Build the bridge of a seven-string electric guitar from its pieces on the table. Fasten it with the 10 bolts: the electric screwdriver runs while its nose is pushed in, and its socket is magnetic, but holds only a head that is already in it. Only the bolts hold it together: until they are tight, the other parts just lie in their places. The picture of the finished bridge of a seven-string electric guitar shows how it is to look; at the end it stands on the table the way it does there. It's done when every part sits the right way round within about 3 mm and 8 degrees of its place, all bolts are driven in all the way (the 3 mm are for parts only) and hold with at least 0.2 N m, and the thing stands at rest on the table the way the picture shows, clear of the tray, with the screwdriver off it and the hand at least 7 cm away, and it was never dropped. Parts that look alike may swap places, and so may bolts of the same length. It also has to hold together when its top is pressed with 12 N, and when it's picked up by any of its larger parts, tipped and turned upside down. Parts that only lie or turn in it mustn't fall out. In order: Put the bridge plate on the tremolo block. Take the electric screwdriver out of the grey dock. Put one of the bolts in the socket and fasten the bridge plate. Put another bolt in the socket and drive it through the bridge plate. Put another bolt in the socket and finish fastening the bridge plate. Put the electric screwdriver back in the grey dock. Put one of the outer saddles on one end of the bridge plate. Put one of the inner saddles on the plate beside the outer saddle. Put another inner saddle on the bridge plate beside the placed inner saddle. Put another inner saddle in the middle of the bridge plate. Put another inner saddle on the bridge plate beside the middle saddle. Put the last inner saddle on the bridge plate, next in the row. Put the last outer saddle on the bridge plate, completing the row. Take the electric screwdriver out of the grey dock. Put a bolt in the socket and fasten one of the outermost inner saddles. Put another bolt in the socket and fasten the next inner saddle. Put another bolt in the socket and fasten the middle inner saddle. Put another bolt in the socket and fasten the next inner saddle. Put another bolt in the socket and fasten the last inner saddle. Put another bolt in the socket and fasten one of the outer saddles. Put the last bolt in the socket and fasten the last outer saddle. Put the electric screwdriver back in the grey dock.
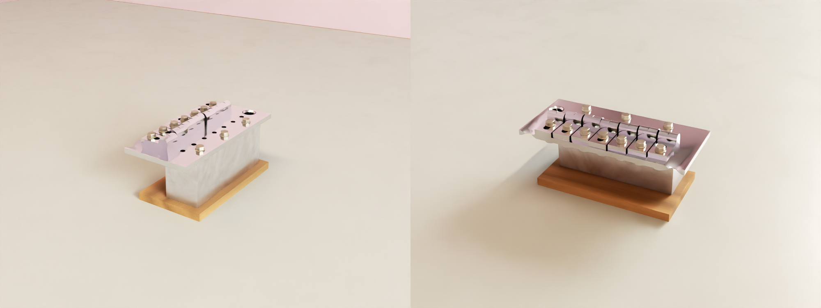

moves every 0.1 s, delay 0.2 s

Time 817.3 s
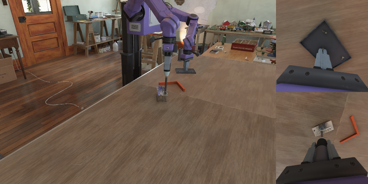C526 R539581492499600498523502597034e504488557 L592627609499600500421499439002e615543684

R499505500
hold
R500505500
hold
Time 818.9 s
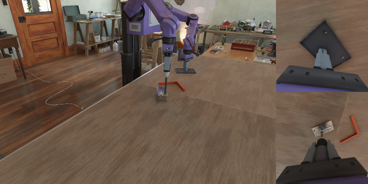C526 R539582492499600498523502597034e504488557 L592627609499600500421499439002e615543684

hold
hold
hold
hold
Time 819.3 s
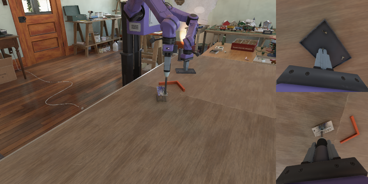C526 R539582492499600498523502597034e504488557 L592627609499600500421499439002e615543684

hold
hold
hold
hold
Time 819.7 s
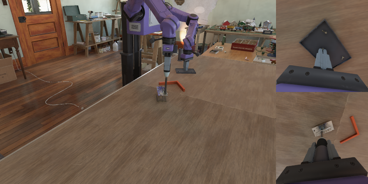C526 R539582492499600498523502597034e504488557 L592627609499600500421499439002e615543684

hold
hold
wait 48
R500499500 L500496500499500499500
R500489500 L501489499498499497500
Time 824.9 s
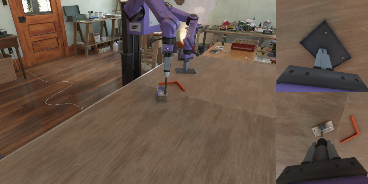C526 R539582492499600498523502597034e504488557 L592627609499600500421499439002e615543684

R500478500 L502485498495498493500
R500467500 L503486496491497488500
R503463506 L502488495488497485500
R506470515500500499500 L500490493486497485500
